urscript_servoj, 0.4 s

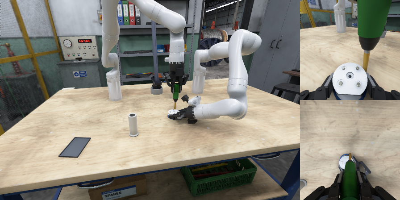R joints 20 39 -46 93 31 60 106, 381 32 162, 1 3 -100, 0 100 3, 29. L joints 4 76 -20 69 -28 83 143, 404 25 18, -74 -53 -42, -58 81 0, 65. Camera 1072 -216 415, -91 13 -40, 16 99 -2
servoj([0.3404, 0.6790, -0.8052, 1.6196, 0.5358, 1.0409, 1.8436]) # right
rq_move(167) # right
servoj([0.0699, 1.3322, -0.3508, 1.2104, -0.4821, 1.4456, 2.4935]) # left
rq_move(60) # left

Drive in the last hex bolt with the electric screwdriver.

servoj([0.3613, 0.6978, -0.7875, 1.6165, 0.5464, 1.0621, 1.8336]) # right
rq_move(255) # right
servoj([0.0687, 1.3319, -0.3494, 1.2105, -0.4821, 1.4439, 2.4925]) # left
rq_move(77) # left
